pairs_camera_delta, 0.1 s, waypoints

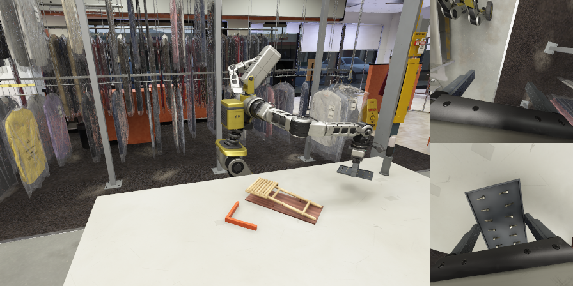R 683 133 1154, 2 94 33, -59 28 -75, 96. L 416 -491 1983, 1 94 34, -25 -33 91, 110. Base. Camera 630, -2 -94 -34

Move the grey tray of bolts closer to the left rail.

R: position x=-12 y=-17 z=+44 rotation rx=+0.2 ry=-6.1 rz=-2.2 grip=-10 | L: position x=-1 y=+0 z=+1 rotation rx=-0.1 ry=-0.5 rz=-0.3 | base forward=+0 left=+0 turn_left=+0.0
